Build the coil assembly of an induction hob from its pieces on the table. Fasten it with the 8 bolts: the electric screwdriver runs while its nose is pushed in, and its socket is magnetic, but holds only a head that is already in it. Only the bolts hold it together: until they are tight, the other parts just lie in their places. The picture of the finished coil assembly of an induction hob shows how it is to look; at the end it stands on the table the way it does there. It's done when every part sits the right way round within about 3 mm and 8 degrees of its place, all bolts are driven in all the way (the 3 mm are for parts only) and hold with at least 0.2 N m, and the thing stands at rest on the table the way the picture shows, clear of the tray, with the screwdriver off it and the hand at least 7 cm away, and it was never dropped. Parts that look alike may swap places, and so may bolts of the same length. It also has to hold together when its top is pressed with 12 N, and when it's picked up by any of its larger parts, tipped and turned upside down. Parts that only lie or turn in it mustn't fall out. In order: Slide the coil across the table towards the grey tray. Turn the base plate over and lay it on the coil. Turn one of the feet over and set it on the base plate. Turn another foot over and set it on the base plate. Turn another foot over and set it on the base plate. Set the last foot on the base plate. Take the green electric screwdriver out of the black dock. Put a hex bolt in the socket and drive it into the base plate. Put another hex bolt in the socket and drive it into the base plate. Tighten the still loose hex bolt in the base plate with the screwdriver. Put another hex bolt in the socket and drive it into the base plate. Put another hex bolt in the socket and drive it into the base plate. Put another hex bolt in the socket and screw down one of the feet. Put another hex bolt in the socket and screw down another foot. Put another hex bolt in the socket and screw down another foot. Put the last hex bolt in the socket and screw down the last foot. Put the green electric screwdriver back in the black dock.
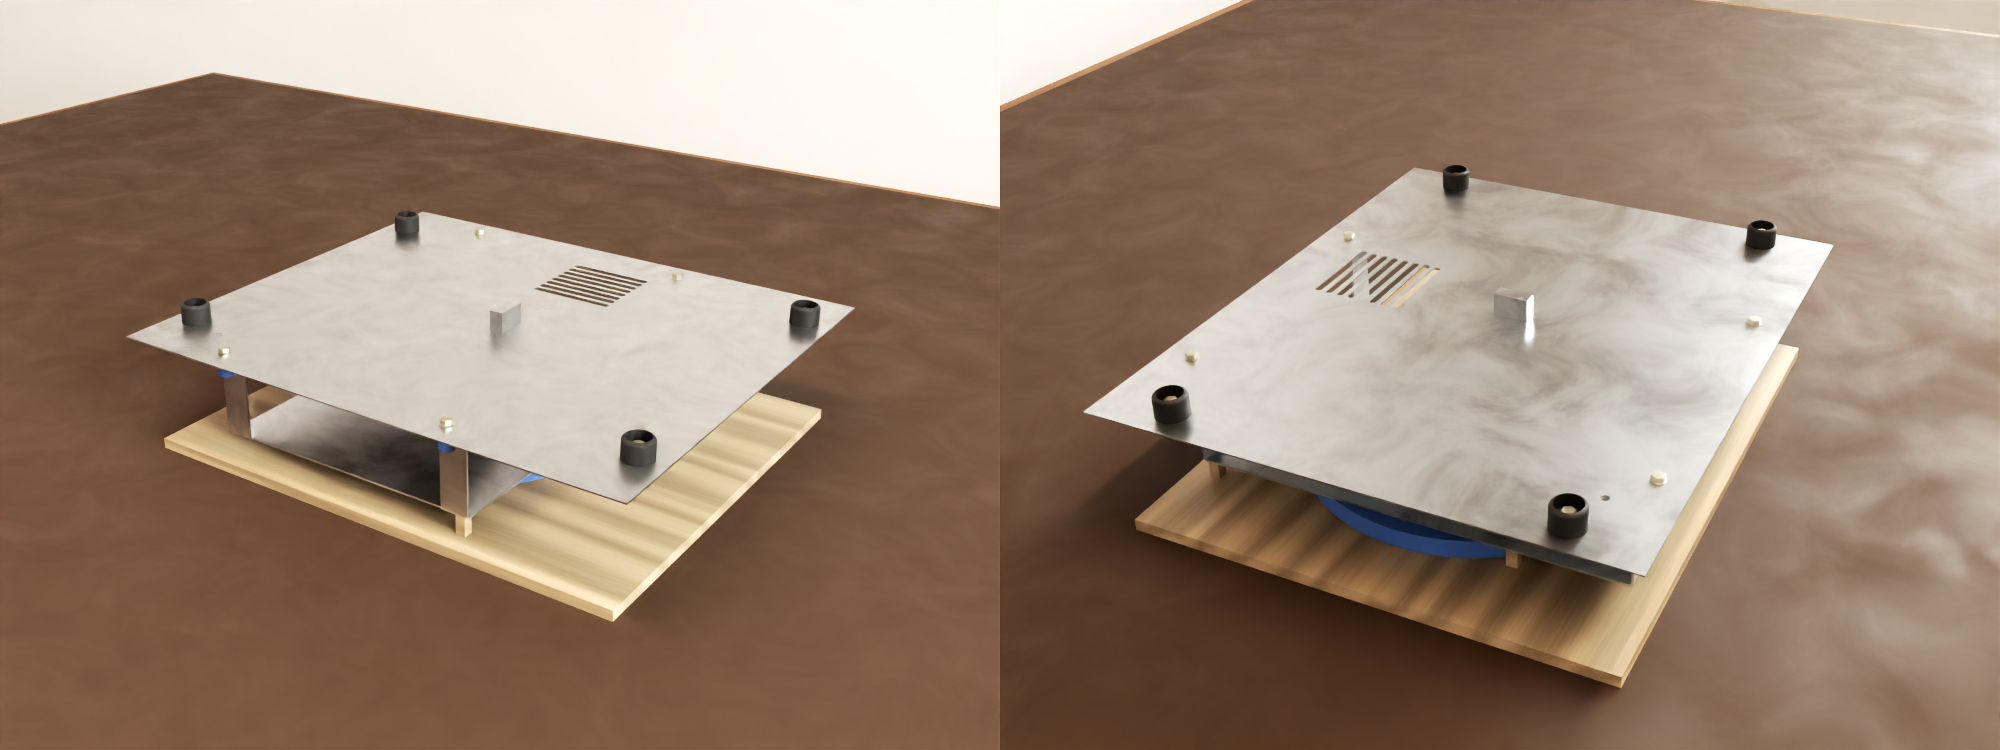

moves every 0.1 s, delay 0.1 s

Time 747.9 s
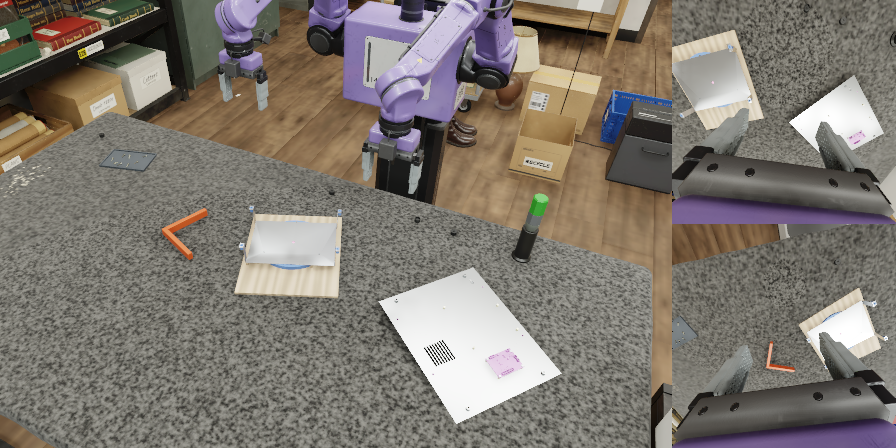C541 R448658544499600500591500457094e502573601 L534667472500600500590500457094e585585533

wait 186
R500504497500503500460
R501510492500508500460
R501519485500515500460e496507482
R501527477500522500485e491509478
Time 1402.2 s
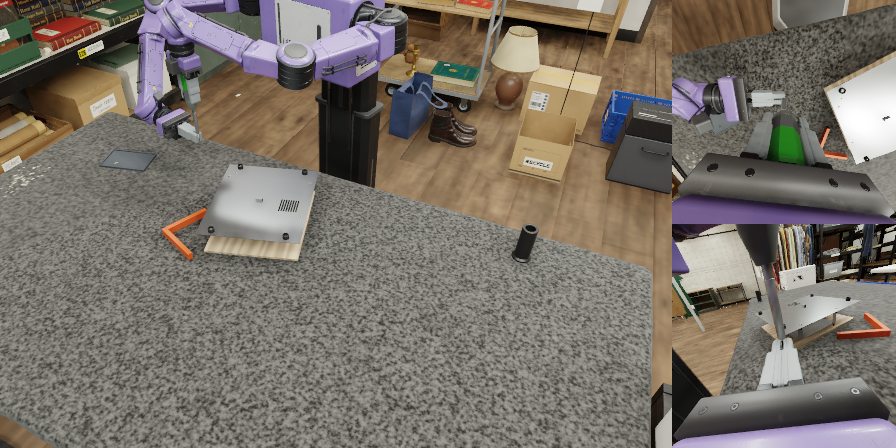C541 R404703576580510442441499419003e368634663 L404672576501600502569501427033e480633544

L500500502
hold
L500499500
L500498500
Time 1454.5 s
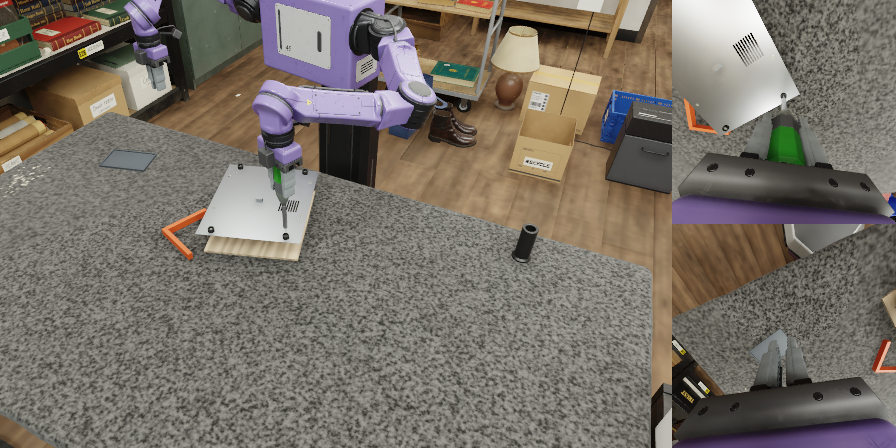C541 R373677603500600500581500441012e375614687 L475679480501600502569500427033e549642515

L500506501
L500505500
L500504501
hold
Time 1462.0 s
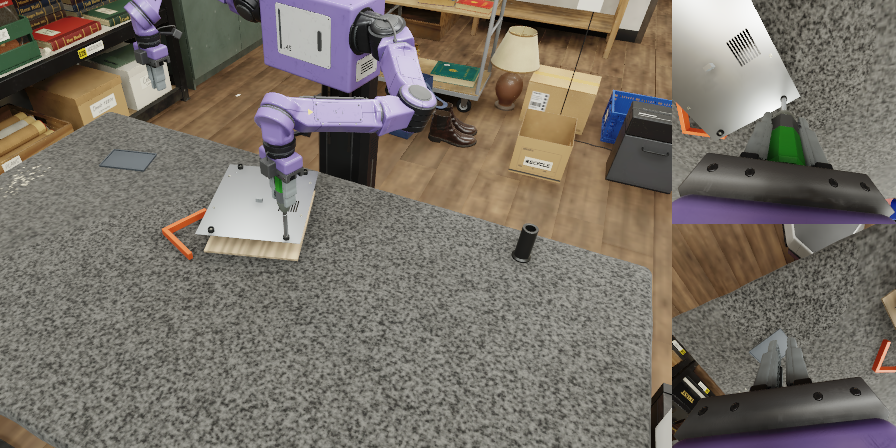C541 R373677603500600500581500441012e375613687 L476685479501600501569500427033e550644516

hold
L500503500
L500503499
hold
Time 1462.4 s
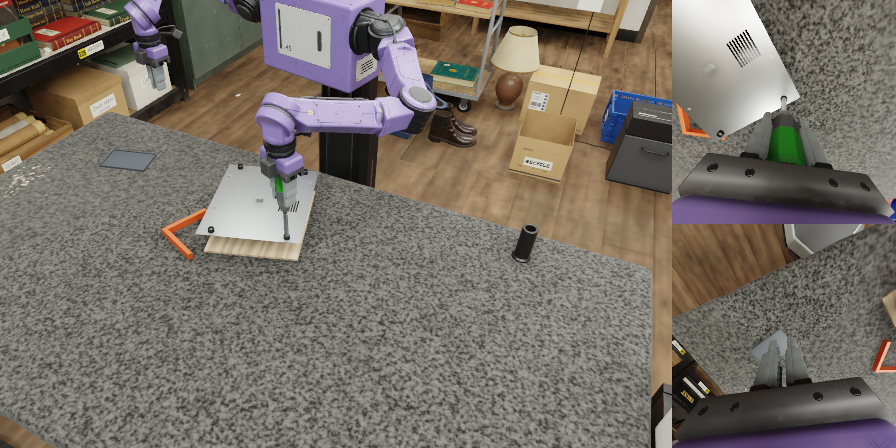C541 R373677603500600500581500441012e375613687 L476685480501600501569500427033e549645516

hold
hold
L500504500
hold
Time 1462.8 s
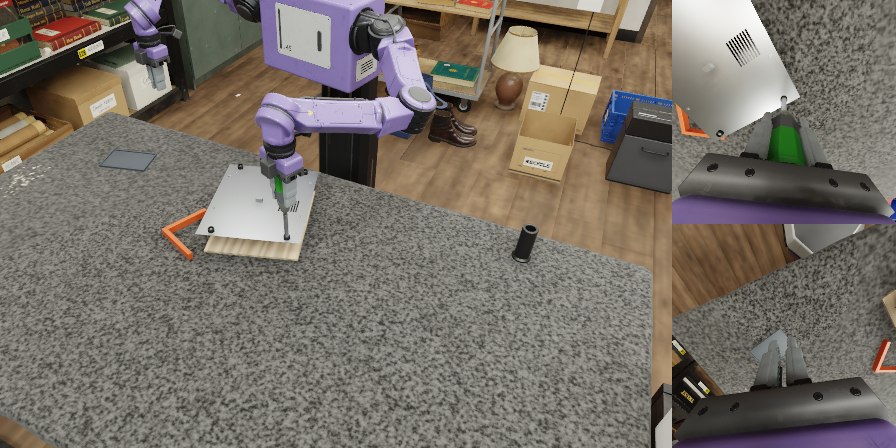C541 R373677603500600500581500441012e375613687 L476685480501600501569500427033e549645516

hold
hold
L499504500
hold
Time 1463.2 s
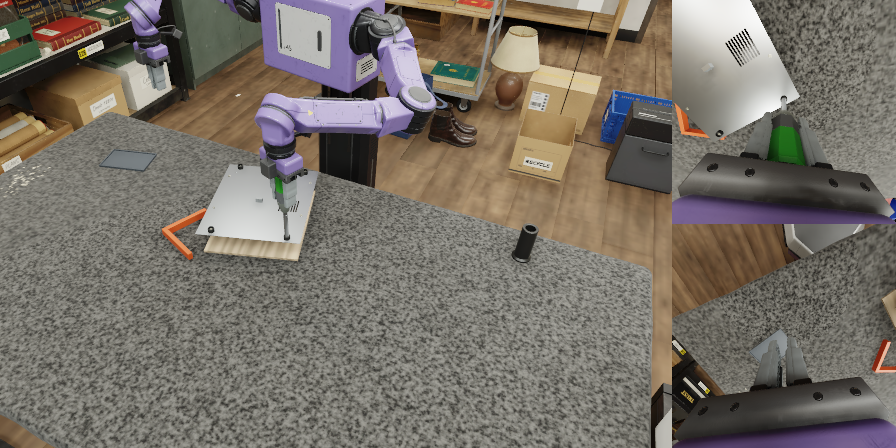C541 R373677603500600500581500441012e375613687 L476685479501600501569500427033e549646516

hold
hold
hold
L500504500
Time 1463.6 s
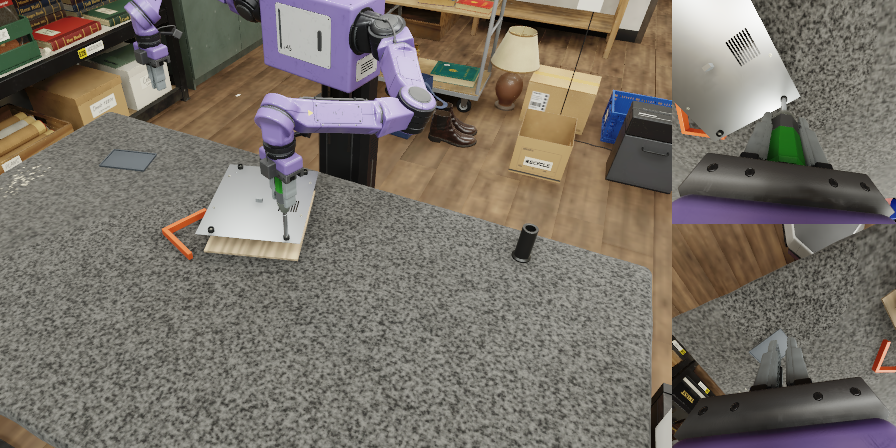C541 R373677603500600500581500441012e375613687 L476685480501600501569500427033e549646516

hold
hold
hold
hold
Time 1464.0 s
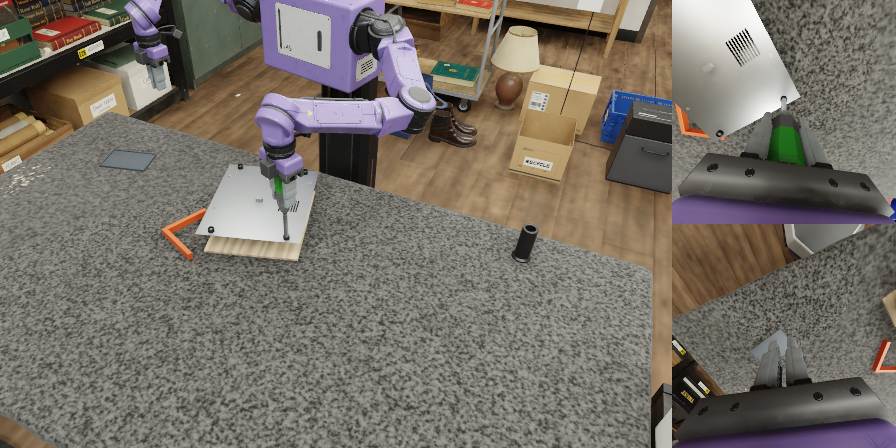C541 R373677604500600500581500441012e375613687 L476685480501600501569500427033e549646516

L500505500
hold
hold
hold
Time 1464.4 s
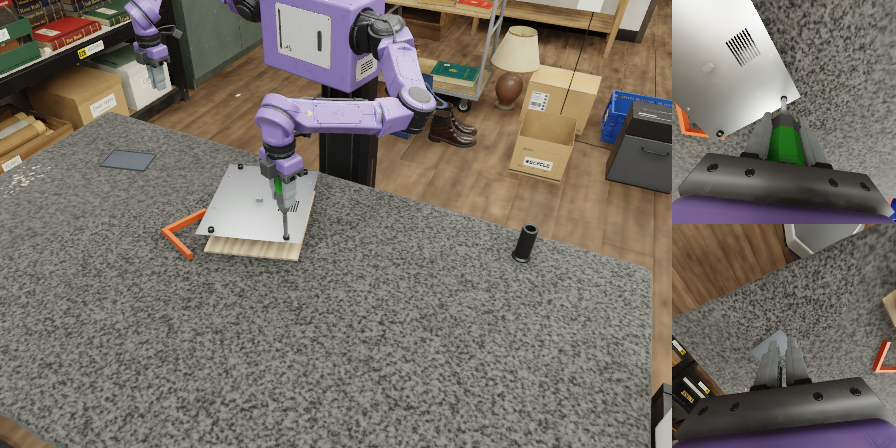C541 R373677604500600500581500441012e375613687 L476686480501600501569500427033e549646516

hold
L500500499500500500500
L499500500
hold
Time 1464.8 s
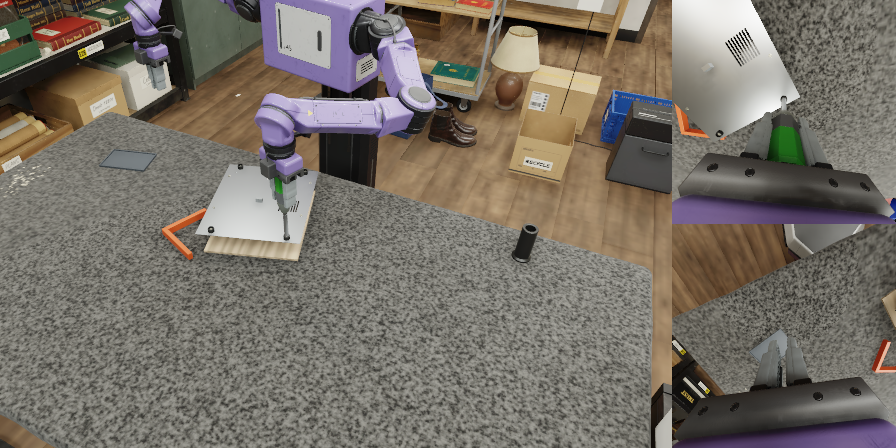C541 R373677604500600500581500441012e375613687 L476685480501600501569500427033e549646516

L500502500
hold
hold
hold
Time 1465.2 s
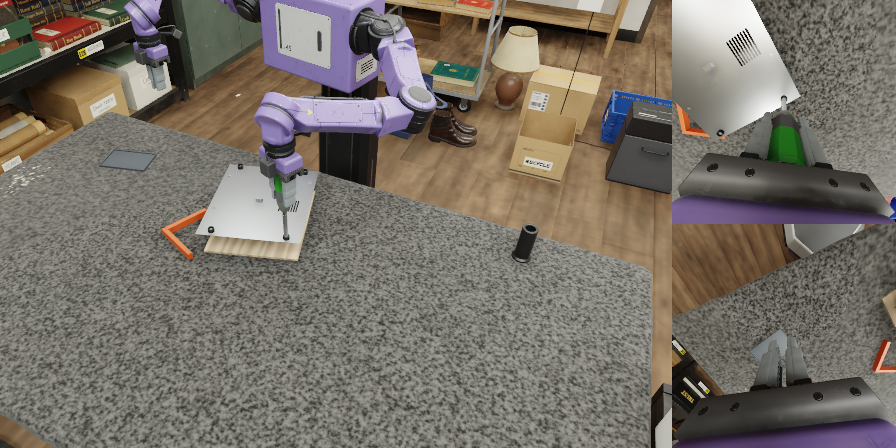C541 R373677603500600500581500441012e375613687 L476685480501600501569500427033e549645516

hold
hold
L500501500501500500500
L500500500
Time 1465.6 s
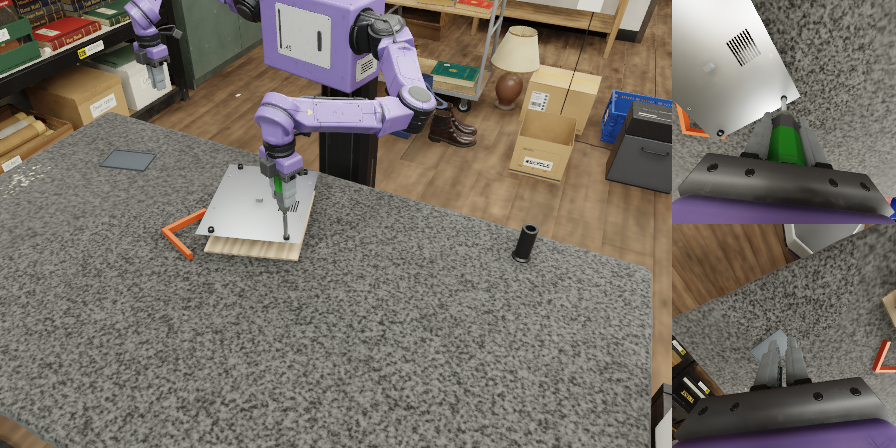C541 R373677603500600500581500441012e375613687 L476685480501600501569500427033e549645516

hold
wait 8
L500499501
L500497501
L500496501
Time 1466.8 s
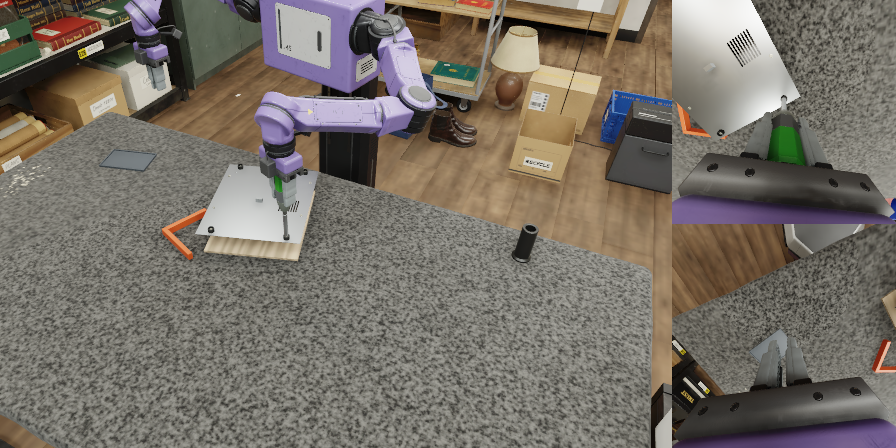C541 R373677603500600500581500441012e375613687 L476685480501600501569500427033e549645516

hold
hold
hold
hold
hold
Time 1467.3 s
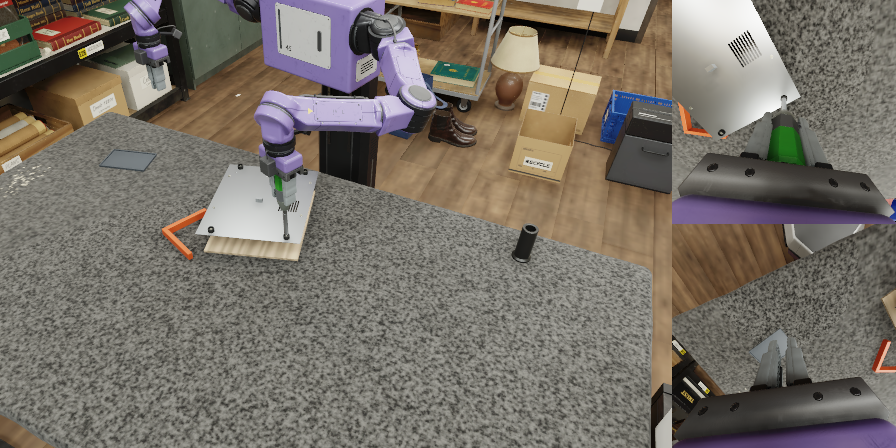C541 R373677603500600500581500441012e375613687 L476684480501600502569501427033e549644516

L500499500
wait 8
L500499500
L500500500
hold
L500501501
hold
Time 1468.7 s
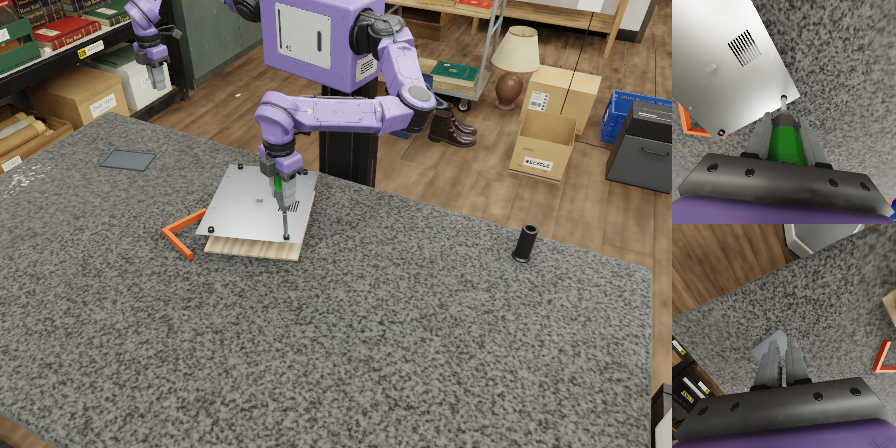C541 R373677603500600500581500441012e375613687 L476684480501600502569501427033e549645516

L499501501
hold
L499501500
L500502499
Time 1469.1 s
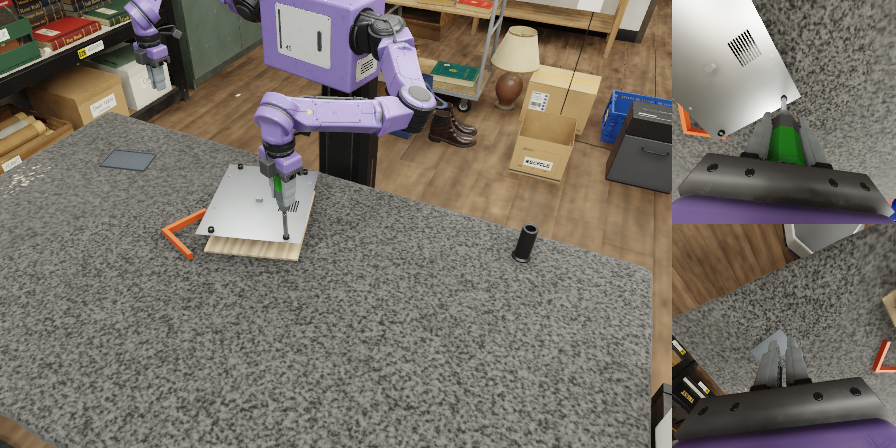C541 R373677603500600500581500441012e375613687 L475685480501600502569501427033e549645516

L501501499
L502501499
L503501499
L503501500
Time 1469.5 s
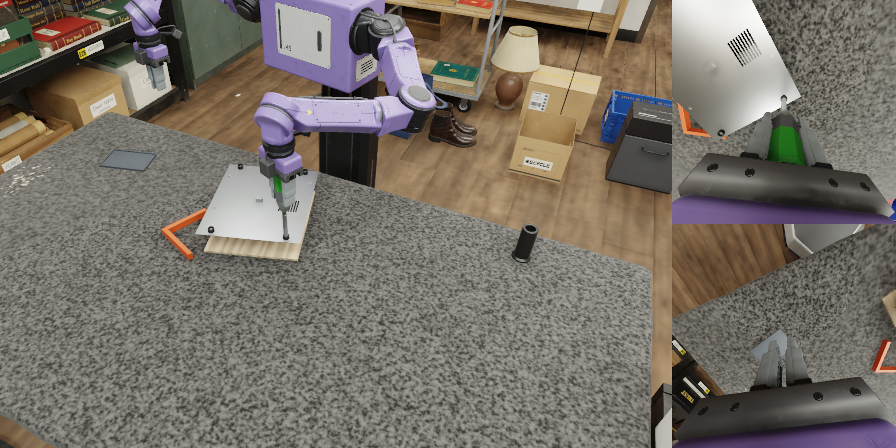C541 R373677603500600500581500441012e375613687 L475685480501600502569501427033e549645516

L502501502
L501501503
L499501502
L498501501
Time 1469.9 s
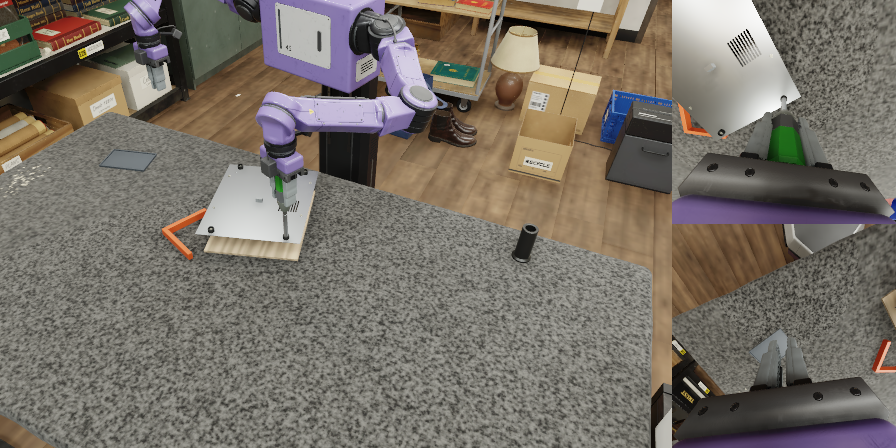C541 R373677603500600500581500441012e375613687 L476685480500600501569501427033e550645516

L498501500
L498501498
L499501497
L501501497
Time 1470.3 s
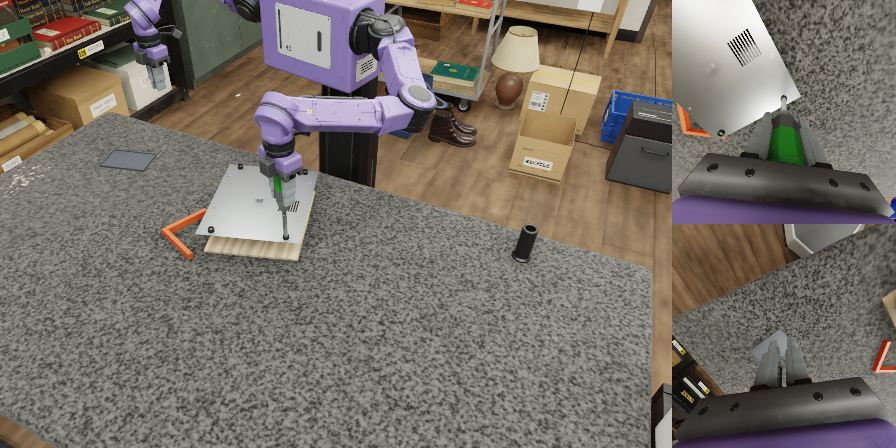C541 R373677603500600500581500441012e375613687 L475685480501600501569500427033e549645516

L502501498
L504501499
L504501500
L503501501
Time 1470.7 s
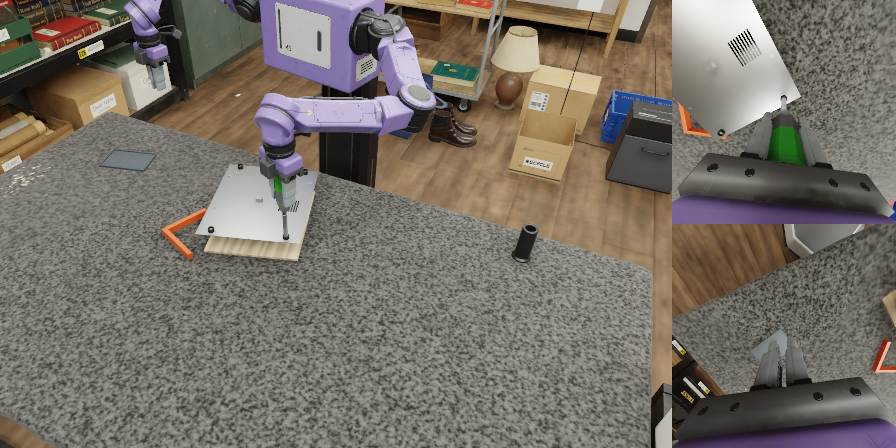C541 R373677603500600500581500441012e375613687 L476685479500600502569502427033e549644516

L500501502
L499501502
L498501501
L499501500
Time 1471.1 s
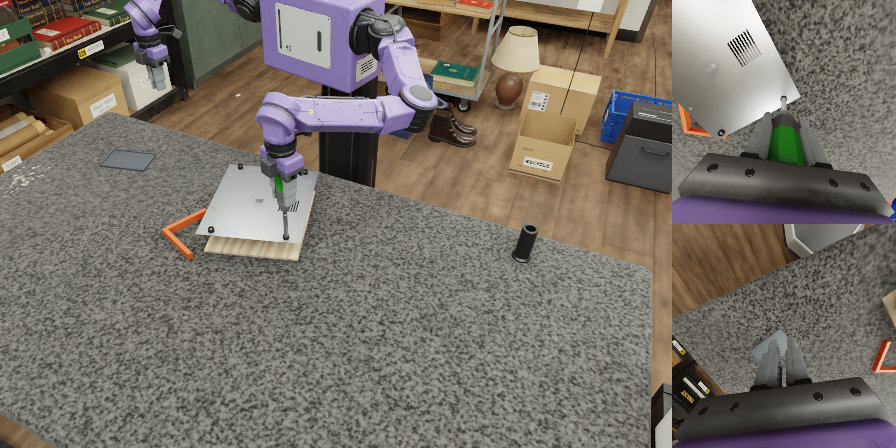C541 R373677603500600500581500441012e375613687 L476685480500600501569501427033e550644516

L500501499
hold
hold
hold
